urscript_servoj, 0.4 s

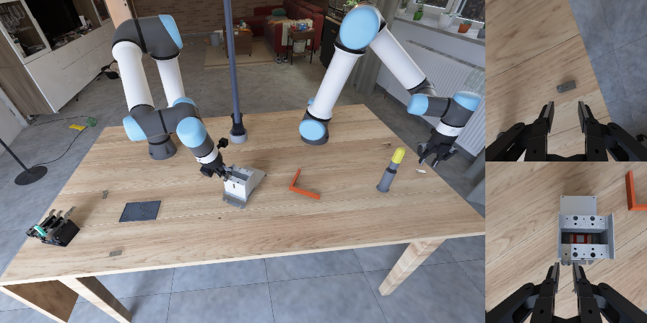R joints 17 12 105 101 73 49, 453 -85 157, -31 21 -92, 55 83 0, 21. L joints -62 13 118 131 90 -86, 412 789 79, 0 -1 -100, 41 91 -1, 38. Camera 1102 -23 760, -76 2 -65, 8 100 -6
servoj([0.2997, 0.2033, 1.8279, 1.7673, 1.2717, 0.8487]) # right
rq_move(193) # right
servoj([-1.0792, 0.2338, 2.0537, 2.2887, 1.5674, -1.5059]) # left
rq_move(143) # left

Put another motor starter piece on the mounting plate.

servoj([-1.0817, 0.2292, 2.0841, 2.3201, 1.5721, -1.9893]) # left
